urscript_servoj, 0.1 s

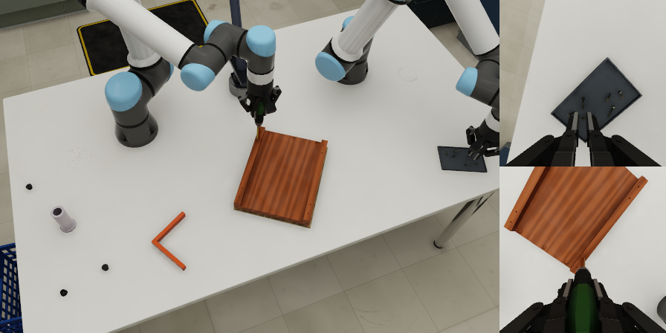R joints 42 -6 119 112 90 41, 281 -44 196, -1 0 -100, 0 -100 0, 28. L joints -32 20 111 131 90 78, 593 596 65, 0 0 -100, -94 -34 0, 10. Camera 1102 -385 1228, -52 19 -83, 35 94 0
servoj([0.7252, -0.1113, 2.0717, 1.9582, 1.5648, 0.7204]) # right
rq_move(171) # right
servoj([-0.5625, 0.3536, 1.9307, 2.2853, 1.5691, 1.3591]) # left
rq_move(225) # left

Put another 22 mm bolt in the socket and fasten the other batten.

servoj([0.7257, -0.1085, 2.0864, 1.9801, 1.5658, 0.7215]) # right
rq_move(255) # right
servoj([-0.5587, 0.3874, 1.9474, 2.3360, 1.5692, 1.3630]) # left
